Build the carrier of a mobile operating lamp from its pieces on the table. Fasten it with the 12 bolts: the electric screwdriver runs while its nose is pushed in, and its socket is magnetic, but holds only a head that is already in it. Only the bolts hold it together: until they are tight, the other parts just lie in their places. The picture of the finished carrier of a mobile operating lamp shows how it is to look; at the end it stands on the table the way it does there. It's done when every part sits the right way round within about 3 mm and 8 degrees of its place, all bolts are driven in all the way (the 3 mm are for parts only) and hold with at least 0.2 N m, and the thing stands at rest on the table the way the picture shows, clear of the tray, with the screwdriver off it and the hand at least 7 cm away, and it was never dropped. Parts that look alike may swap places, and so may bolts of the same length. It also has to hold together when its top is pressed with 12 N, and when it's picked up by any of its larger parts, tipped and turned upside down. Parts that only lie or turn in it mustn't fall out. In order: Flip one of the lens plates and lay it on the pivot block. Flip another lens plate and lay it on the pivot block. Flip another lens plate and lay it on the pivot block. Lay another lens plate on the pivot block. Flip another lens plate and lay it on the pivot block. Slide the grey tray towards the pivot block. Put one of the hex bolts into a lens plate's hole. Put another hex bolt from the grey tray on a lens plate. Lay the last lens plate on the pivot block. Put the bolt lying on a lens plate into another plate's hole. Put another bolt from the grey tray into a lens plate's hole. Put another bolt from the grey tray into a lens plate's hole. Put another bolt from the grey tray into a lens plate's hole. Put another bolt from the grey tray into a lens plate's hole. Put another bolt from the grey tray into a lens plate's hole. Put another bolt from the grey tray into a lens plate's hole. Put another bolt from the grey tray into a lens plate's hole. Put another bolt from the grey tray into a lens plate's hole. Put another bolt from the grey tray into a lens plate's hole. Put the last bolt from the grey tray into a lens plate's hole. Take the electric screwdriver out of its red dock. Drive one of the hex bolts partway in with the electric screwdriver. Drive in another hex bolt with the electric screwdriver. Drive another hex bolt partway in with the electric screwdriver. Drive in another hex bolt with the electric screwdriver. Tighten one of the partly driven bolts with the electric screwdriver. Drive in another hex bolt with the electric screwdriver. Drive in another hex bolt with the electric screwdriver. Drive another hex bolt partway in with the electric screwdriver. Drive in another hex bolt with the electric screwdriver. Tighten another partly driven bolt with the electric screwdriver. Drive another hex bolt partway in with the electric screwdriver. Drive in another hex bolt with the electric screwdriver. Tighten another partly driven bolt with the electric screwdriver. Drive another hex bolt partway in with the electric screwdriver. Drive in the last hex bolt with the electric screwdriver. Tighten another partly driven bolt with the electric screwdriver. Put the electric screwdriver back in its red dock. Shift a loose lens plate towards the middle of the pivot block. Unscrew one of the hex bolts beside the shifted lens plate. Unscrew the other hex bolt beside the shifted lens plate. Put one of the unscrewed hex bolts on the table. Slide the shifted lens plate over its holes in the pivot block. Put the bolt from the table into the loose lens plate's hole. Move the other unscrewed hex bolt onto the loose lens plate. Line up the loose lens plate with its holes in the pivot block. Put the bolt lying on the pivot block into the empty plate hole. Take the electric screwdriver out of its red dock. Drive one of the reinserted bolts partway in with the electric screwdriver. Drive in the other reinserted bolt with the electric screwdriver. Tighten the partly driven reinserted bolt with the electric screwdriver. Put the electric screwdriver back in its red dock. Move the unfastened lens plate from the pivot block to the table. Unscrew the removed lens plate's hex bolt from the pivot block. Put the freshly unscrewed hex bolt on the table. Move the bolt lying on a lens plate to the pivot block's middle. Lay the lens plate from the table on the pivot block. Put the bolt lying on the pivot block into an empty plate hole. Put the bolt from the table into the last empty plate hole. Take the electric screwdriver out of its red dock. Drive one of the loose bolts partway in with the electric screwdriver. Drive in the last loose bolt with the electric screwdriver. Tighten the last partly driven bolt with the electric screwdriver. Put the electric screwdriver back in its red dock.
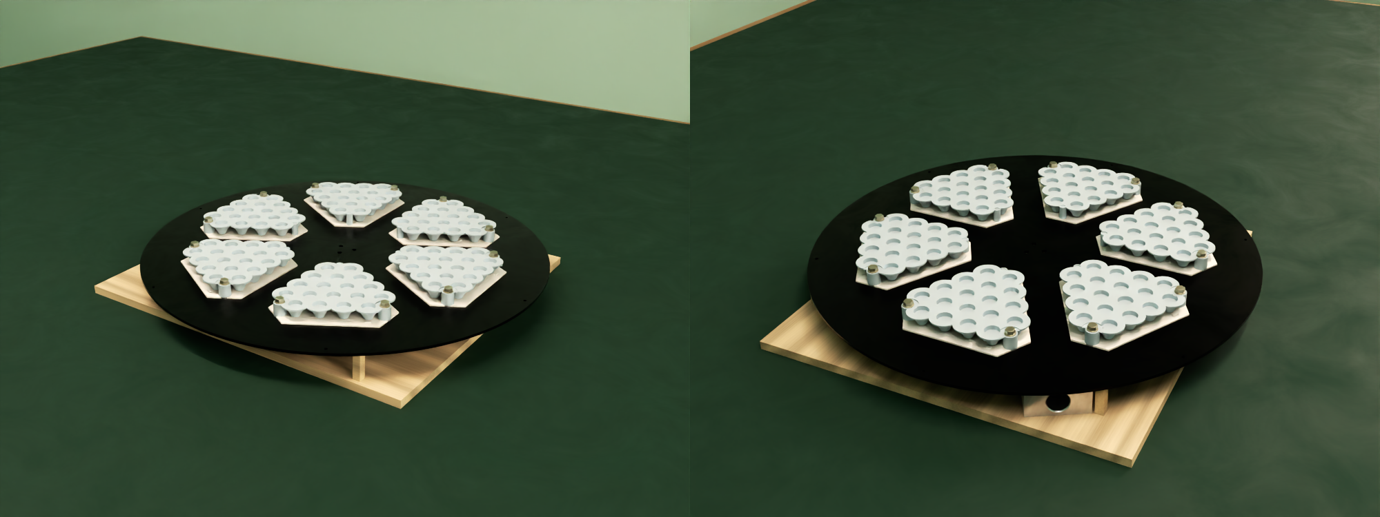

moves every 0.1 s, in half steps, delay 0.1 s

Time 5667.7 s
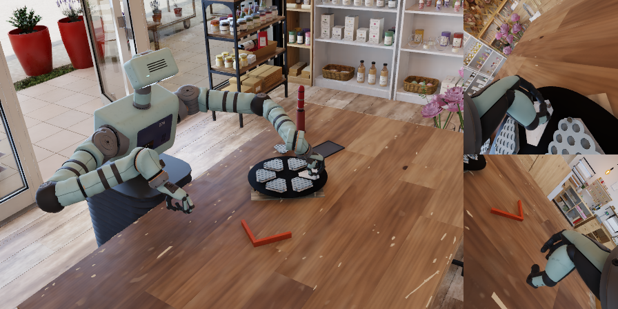C529 R444717553502600500589498454018t514518591i514560592m505536562e353688541 L565744639497600499418497443000t515470590i516454592m506463554e517691694

Lt500504500i500496500
Lt500505500i499492500m500501503
Lt500503500m500500505
Lm500501506
